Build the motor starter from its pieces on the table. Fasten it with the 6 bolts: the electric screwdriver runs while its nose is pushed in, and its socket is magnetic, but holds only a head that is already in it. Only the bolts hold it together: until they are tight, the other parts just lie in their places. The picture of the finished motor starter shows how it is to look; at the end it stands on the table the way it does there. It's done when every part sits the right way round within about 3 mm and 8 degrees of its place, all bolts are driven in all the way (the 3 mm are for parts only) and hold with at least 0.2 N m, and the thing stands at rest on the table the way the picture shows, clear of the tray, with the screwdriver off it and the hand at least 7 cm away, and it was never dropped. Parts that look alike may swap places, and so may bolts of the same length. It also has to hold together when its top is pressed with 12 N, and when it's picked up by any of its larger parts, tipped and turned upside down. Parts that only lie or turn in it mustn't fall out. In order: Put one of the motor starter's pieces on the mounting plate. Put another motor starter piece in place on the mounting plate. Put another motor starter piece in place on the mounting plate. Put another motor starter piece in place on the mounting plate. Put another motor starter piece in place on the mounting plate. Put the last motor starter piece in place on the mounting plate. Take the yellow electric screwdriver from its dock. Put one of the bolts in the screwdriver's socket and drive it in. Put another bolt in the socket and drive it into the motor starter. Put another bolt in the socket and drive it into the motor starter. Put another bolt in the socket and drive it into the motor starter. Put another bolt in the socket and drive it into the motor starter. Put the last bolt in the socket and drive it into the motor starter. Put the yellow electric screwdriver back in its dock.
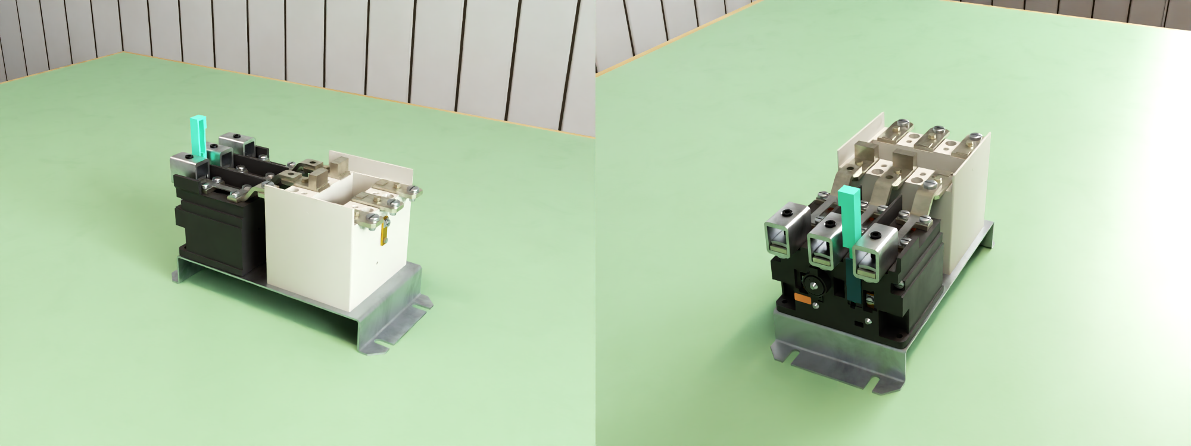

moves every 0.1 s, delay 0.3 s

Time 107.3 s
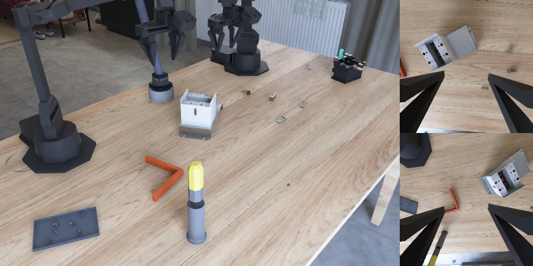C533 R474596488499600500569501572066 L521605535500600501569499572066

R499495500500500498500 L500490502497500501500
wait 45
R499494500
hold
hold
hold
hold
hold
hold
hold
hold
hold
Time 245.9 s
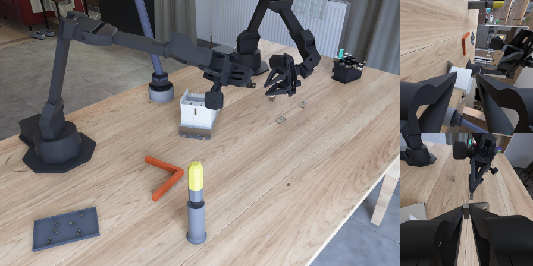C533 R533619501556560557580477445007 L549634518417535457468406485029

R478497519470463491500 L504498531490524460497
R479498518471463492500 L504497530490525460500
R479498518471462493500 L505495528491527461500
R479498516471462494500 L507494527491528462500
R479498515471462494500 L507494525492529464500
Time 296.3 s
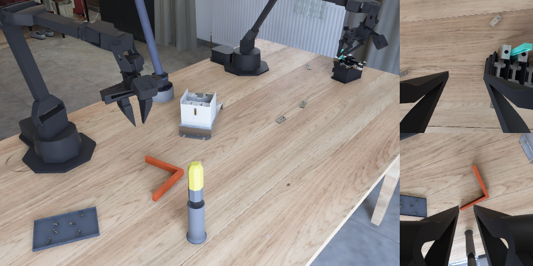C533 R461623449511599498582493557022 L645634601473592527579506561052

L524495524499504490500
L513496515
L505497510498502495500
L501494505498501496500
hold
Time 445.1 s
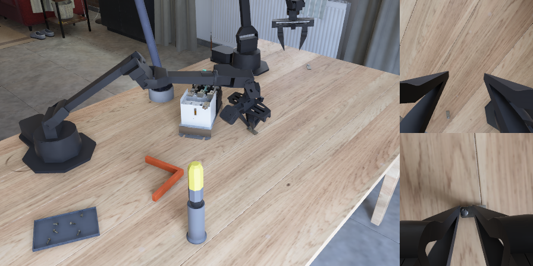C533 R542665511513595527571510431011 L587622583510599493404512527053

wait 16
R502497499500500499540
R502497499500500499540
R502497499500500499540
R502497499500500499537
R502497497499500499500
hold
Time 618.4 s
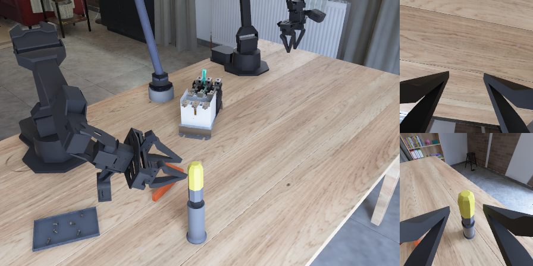C533 R492616393586547520525497403050 L588622581511599493564498577052

R515498502
R511496500499500498460
R508494499499500498460
R506492498498500498460
R504491498498501498462
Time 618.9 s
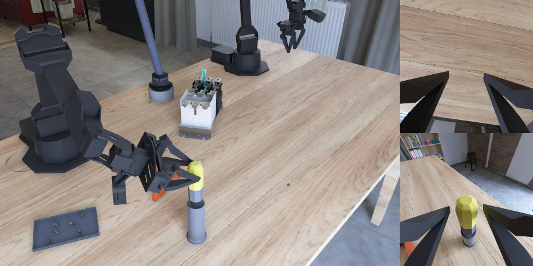C533 R497619394586547521525497403050 L588622581511599493564498577052

hold
hold
hold
hold
hold
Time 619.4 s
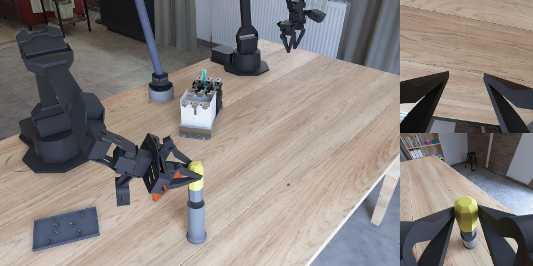C533 R498619394586547521525497403030 L588622581511599493564498577052

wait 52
R503483501497500497500 L499495496498499500500
R502465503495499495500 L495495488496497502500
R501450505494499494500 L488494477493493506500
R500439506 L480491464489488510500
R499431507 L473488453486483514500
R499426509493499494500 L466485446485479518500
R498426510 L463484442485477522500
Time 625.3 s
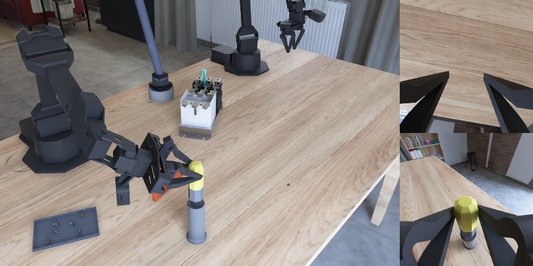C533 R499618394586546521525498403030 L586622578508599491560503580052

R498427510494498494500 L461485440486476524500
R496427511 L461485438488475526504
R495426511 L459485437489475528500
R495427512493498495500 L458483437491475529500
R496429514493498495500 L457481436493475530497
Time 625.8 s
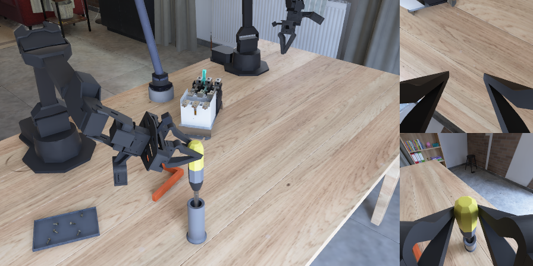C533 R499603395586546522526497403030 L573618558487596473529529591052

R499436521494497496500 L457479436495475531500
R503447533495494496500 L457480436496476532500
R509457546496492496500 L458481437497476534500
R516463558496490495500 L458481438499477535500
R521468567496488495500 L458480439500478535500
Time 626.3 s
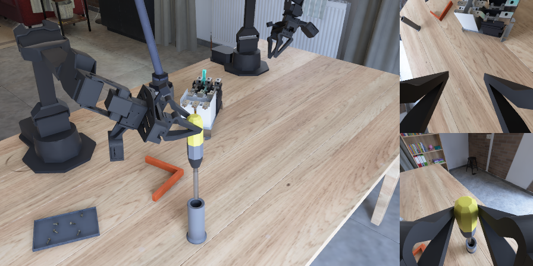C533 R498590397586546523527497404030 L557614535464583457481538590053

R523475572496487495500 L457480440501479534500
R522479574496487494500 L460482444501482530500
R520481573497488494500 L465488453501487524500
R518481573497488494500 L472493463500492517500
R517482572497488494500 L480496475
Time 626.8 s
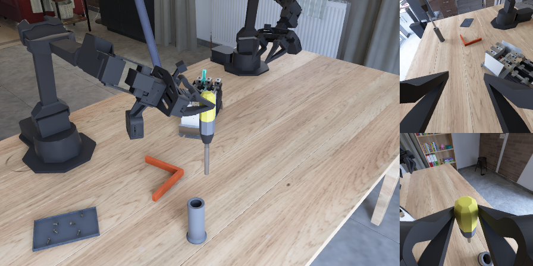C533 R507588417581546535541497409030 L541609512446563444440517578053

R516483571497488494500 L487496484
R515484571498489494500 L492494491497499502500
R514484571498490494500
R512484570498490494500 L497490497497499501500
R512489568499490495500
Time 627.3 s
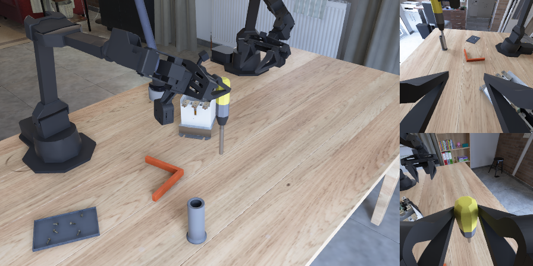C533 R515591439575546547554497416030 L533610501441554440431503572053

R515500565500491497500
R517508565501492499500
R517510567502493500500
R515512567502494500500
R512510565502494500500
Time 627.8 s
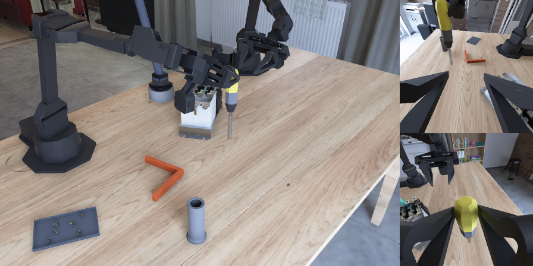C533 R522596463568547556565497424030 L532610500441553439430504571053

R509506558
R507502545502497499500
R505498530501498499500
R503495517
R502489508501500497500
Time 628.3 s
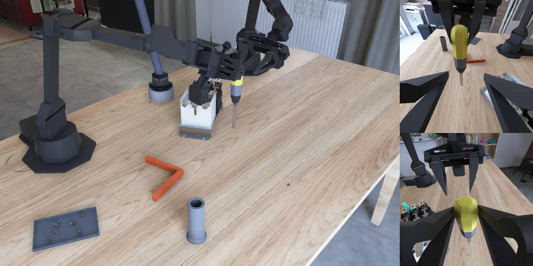C533 R527602487562547562571498430030 L532610500441553439430504571053

R501479503500501495500
R500473501500501494500
hold
hold
hold
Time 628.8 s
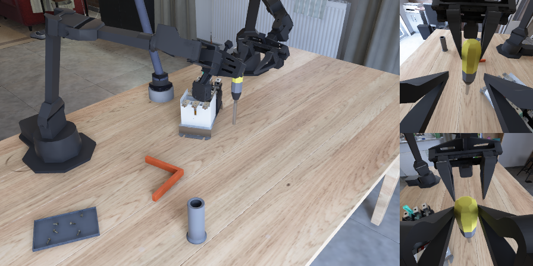C533 R528604494561548563573499431030 L532610500441553439430504571053

R499473501
hold
hold
R499474502500500494500
hold
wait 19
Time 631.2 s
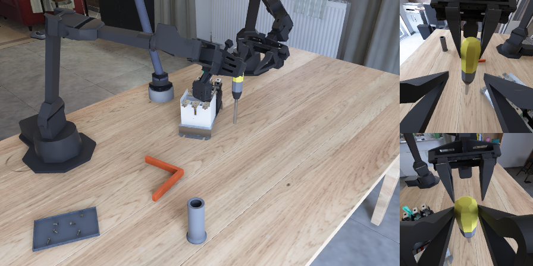C533 R529603494561547563572499431030 L532610500441553439430504571053

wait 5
L498491498
L497493497
L494496495498500501503
L490501492498501502500
L487503489497501502494
L485504487497501502500
L484503487
L484502487
L485500487498500501500
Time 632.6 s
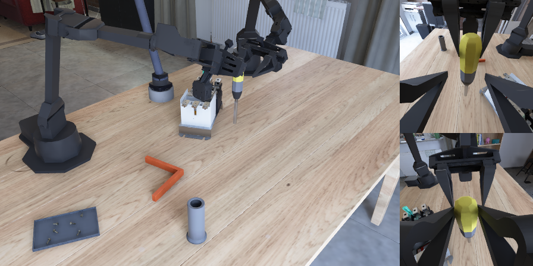C533 R529603494561547563572499431030 L530613498440553440431503572051

L487498487
L489496489
L492495491
L494493493497500500460
L496492495497500500460
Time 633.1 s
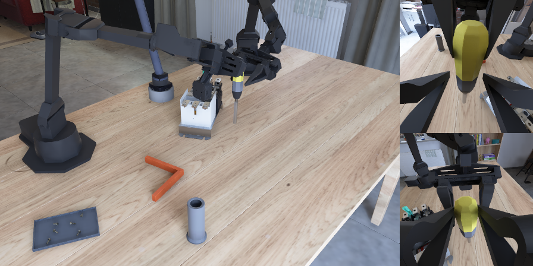C533 R529603494561547563572499431030 L525617494439552440431502572050

L497490496497500500460
L498490497498500500460
hold
hold
hold
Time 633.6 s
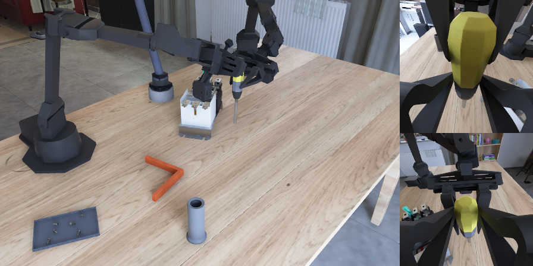C533 R529603494561547563572499431030 L523619492439552440431502572030

hold
hold
hold
hold
hold
hold
hold
hold
hold
hold
hold
hold
hold
hold
hold
hold
hold
L498490499
hold
R498477503
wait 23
R498477503501500495522
hold
hold
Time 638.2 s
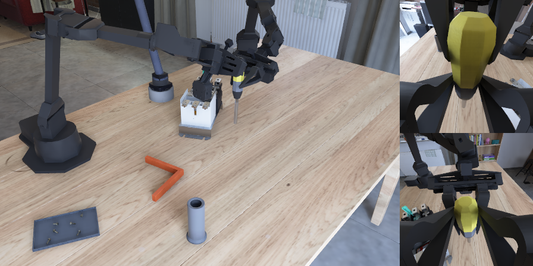C533 R529603494562547563572498431030 L523619492439552440431502572030

hold
L498487499497500501500
hold
R496477501
R491474499
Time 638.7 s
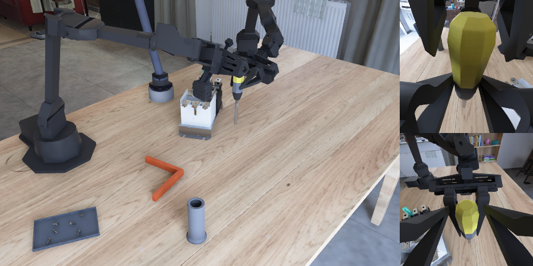C533 R529603494562547563572498431052 L523619492439553441431502572030

R485471494
R479468488499500496500
R474467482498500496500
R472466479
R473467480
R477469484
R482472489
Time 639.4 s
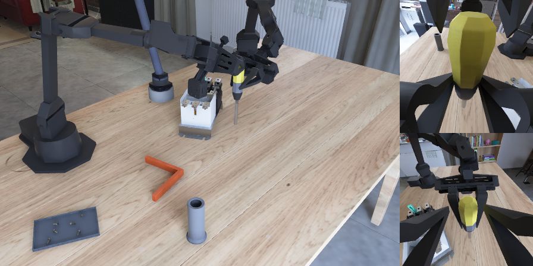C533 R524599489561547563572498431052 L523619492439553441431502572030

hold
hold
hold
hold
hold
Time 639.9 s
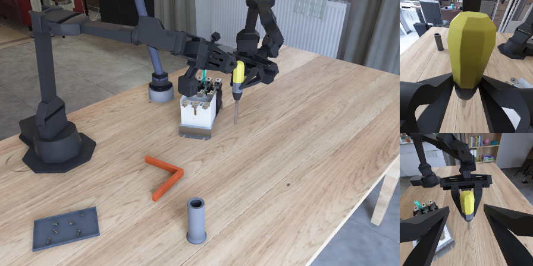C533 R519595485562547563572498431052 L523620492439553441431502572030

R493481501
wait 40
R493481500499500496503 L498483500
R489483497498500497500 L498469503495500501500
R484487492498501499493 L498455505493500501500
R475493484496503502500 L498447506492500501500
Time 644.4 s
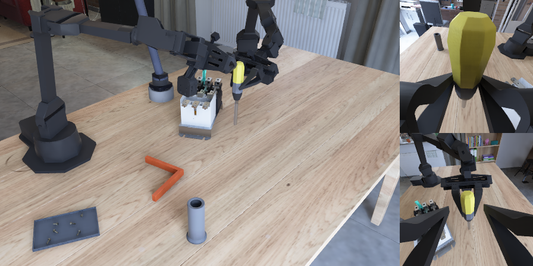C533 R519595485561547563572498431055 L523620492439553441431502572030

R468501476495504505496 L498440505
R460508469493506508500 L498435504
R455513465493507510497 L498434504
R452515463493508512500 L498439505
R451515463493508512496 L499444505
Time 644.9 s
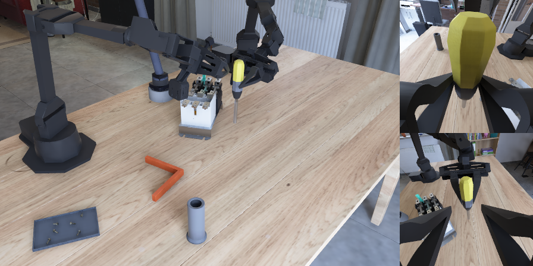C533 R513599479560553560571500429045 L523618492439553441431501572030

R451517463493509513500 L499448505
R450518463493510513497
R450519464493511512500 L499454505
R449519465494512512497
R450519465494512512500
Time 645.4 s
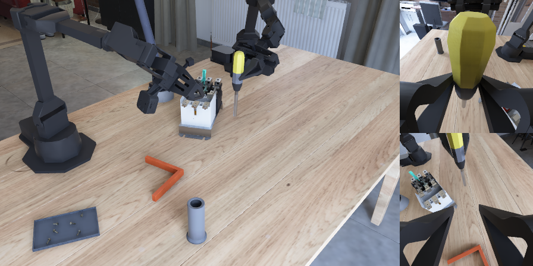C533 R497610465553569549562508422035 L523612492439553441431501572030

R450518464494513512497
R450519462494514512500
R449520461494515512497
R448521461494515512500
R447521462494516512496
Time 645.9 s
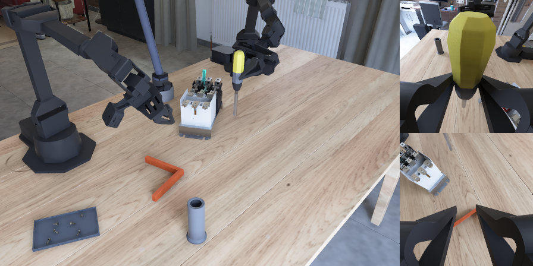C533 R477623449544583535546514412029 L523612492439553441431501573030

R446521463494516512500
R445521464494516512497
R445524464495516513500
R446526464496516513500
R447527464496516513500
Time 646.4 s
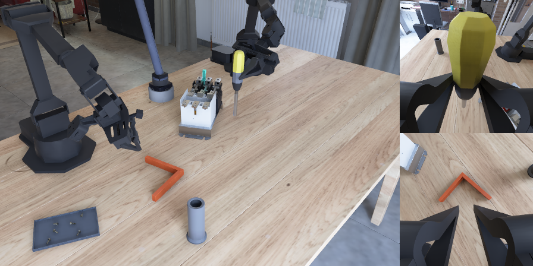C533 R459633436534591525527516405019 L523612492439553441431501573030

R447528464496516513500
R445528465495516513500
R443526465495516512503
R442525466494516512500
R443524466494515511495
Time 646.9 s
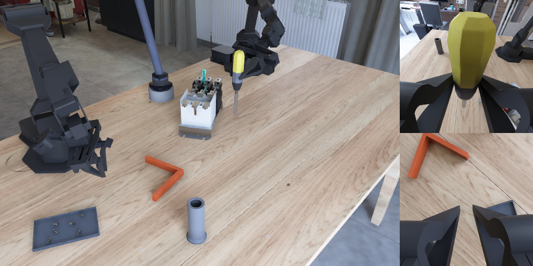C533 R438644422521597514504513401019 L523612492439553441431501573030

R447524470495513510500
R453524475495511509500
R465525482497509507500
R476524488
R486520493499503502500
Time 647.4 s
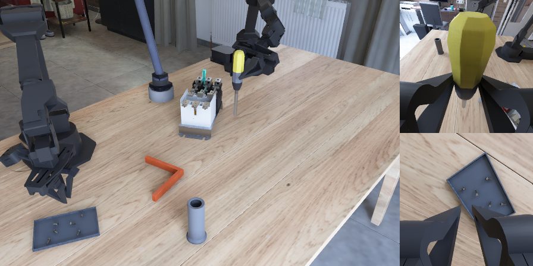C533 R417653409508600504484505401017 L523612492439553441431501573030

R493515496499502501500
hold
hold
R499503500
hold
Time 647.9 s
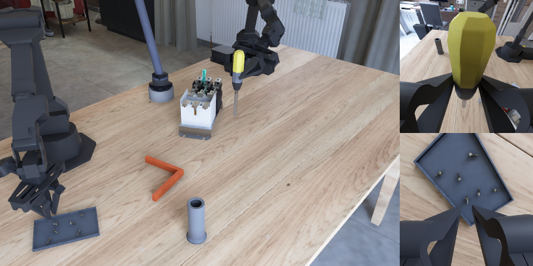C533 R410661405503600501477502403017 L523612492439553441431502573030

hold
hold
R499500500
hold
hold
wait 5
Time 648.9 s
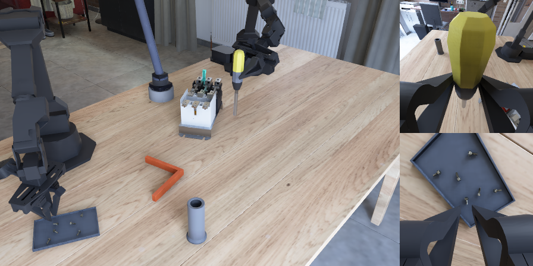C533 R410662405503600501477502403017 L523612492439553441431502573030

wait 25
R499499499499500500503
R500501499 L501461508
R500503499500499500494 L503464512493499501500
R500506499500499499500 L506464521
R500510499 L508463531
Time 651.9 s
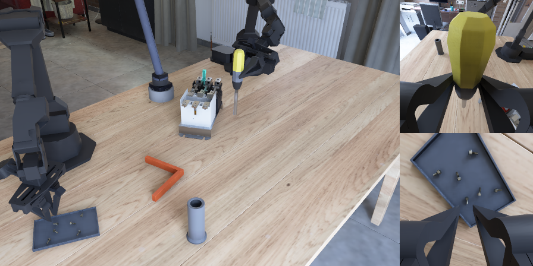C533 R410662405503600501477502403020 L523611492439553441431502573030

R500511499500499499500 L509460539493499501500
R500511499 L509459543
R500509500 L507460540494499501500
R500507501 L505463534
R500505501 L503466524
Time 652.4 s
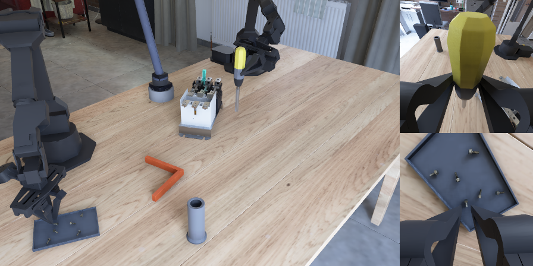C533 R410665405503600501478502402014 L525611500439553441431502573030

L502468516
hold
R500501501499500499486
hold
hold
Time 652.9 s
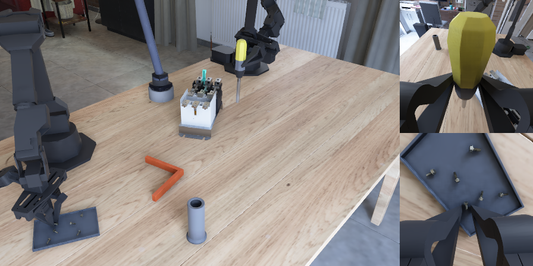C533 R410667405503600501478502402014 L526610510439553441431501573030

R500501502
hold
hold
hold
hold
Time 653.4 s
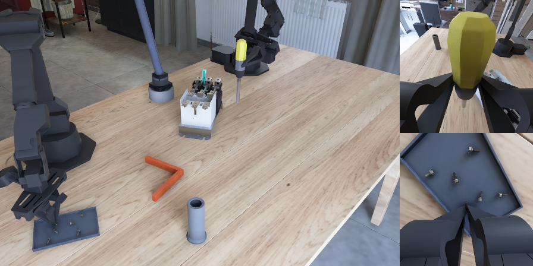C533 R410667405504600500478501402002 L526610510439553441431501573030

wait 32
R500500502
R501491498498499500500
R503480495496499499500
R509471495496498498500
R517465495496496496500
R530465499498494492500
R543469505501491489500
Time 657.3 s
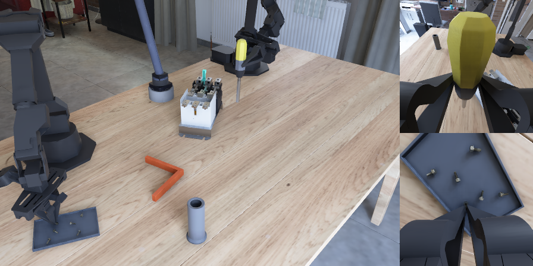C533 R410665405504600501479502402002 L527610510439553441431501573030

R555476511505488486500
R564483516508486484500
R569485520509485483500
R571487524510485482500
R571486526509485482500
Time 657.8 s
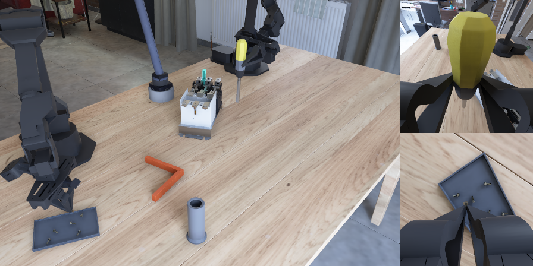C533 R423658408514599507489508401002 L527610510439553441431501573030

R571484528509484482500
R570482529508484483500
R570481530508483483500
R568481532507482483500
R566482534507482482500
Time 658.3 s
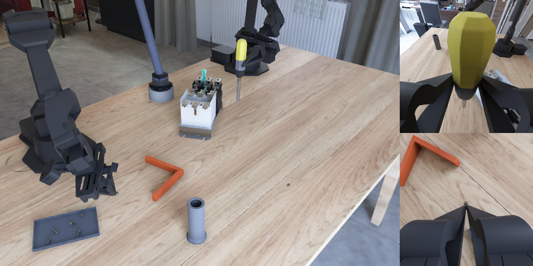C533 R451653420534590526515522404002 L527610510439553441431501573030

R564483537507481482500
R562485539506481482500
R560486541505481482500
R558486541504481482500
R558484542503482481500
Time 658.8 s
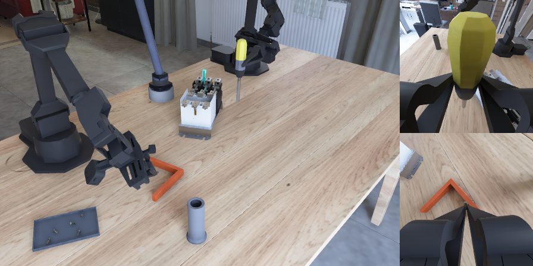C533 R475648433544578544543525413002 L527610510439553441431501573030

R558480542503482481500
R556479544503483481500
R553480546503484480500
R552482548504485480500
R553483550504487480500
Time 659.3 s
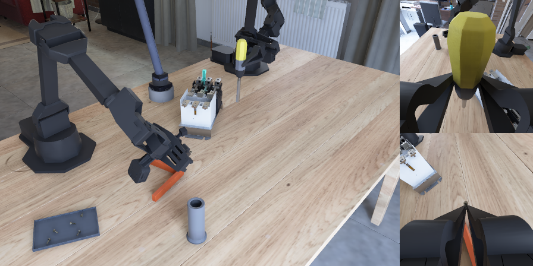C533 R494645447548566558565517426002 L527610510439553441431501573030

R553482552506489480500
R551480553507491481500
R550478553509494481500
R549477553510496482500
R547476553512498483500
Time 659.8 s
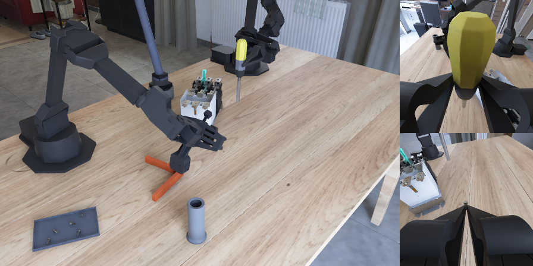C533 R515639468551548572581502441002 L527610510439553441431501573030

R544476552513499485500
R537475545512500488500
R528474535510500490500
R518467523507500491500
R509460513503500491500
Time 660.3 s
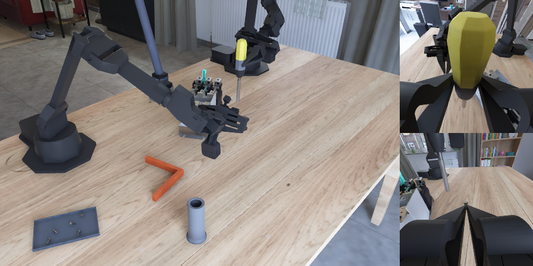C533 R530634486555528579583495444002 L527609510439553441431501573030

R504463506
hold
R502474501500501495500
R502481500500501496500
R502483500
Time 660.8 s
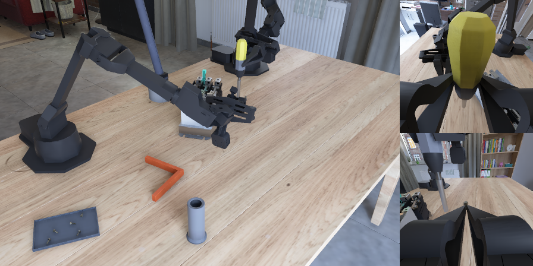C533 R535629493556519581582495444002 L527609510439553441431501572030

hold
hold
hold
R501484500500500497500
hold
hold
hold
hold
hold
hold
hold
hold
hold
hold
hold
hold
hold
hold
hold
hold
hold
hold
L500470503
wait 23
L500473500495499501500
L500477496497499500500
L500468489498497500500
L499456483497496500500
L499447478497494500500
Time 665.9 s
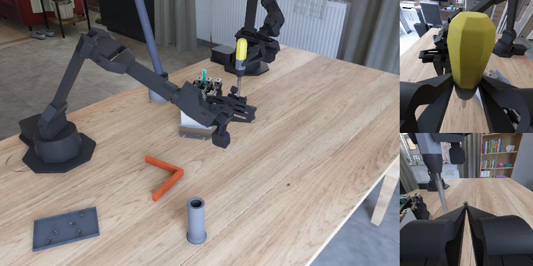C533 R535629493556519580582495444002 L527609510439553441431501572030

L501440475496491499500
L502437473495489499500
L503439473495488499500
L502446476494489499500
L502456482495491499500
